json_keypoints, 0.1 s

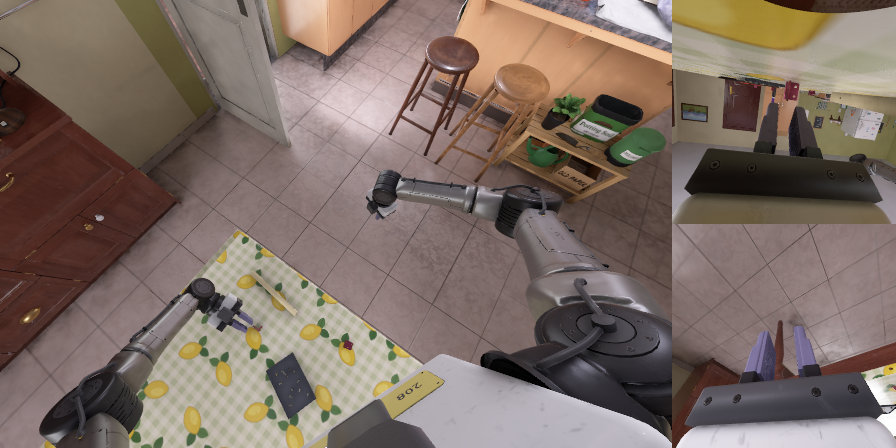R 448 -325 92, 0 0 -100, -100 -7 0, 26. L 328 233 48, -79 -42 -46, 47 -88 0, 17. Base. Camera 209 -27 873, 32 -17 -93, -48 -88 0
{"right": {"points": [446.9, -324.9, 212.3, 470.5, -323.3, 92.5, 424.6, -326.6, 92.2]}, "left": {"points": [422.0, 283.1, 103.0, 336.4, 216.7, 48.1, 319.0, 249.5, 48.1]}, "base": [0.0, 0.0, 0.000]}

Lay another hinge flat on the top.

{"right": {"points": [446.9, -325.1, 212.6, 470.3, -323.4, 92.7, 424.5, -326.8, 92.5]}, "left": {"points": [414.1, 280.7, 91.0, 328.6, 214.8, 36.1, 312.9, 243.3, 36.1]}, "base": [0.0, 0.1, 0.000]}
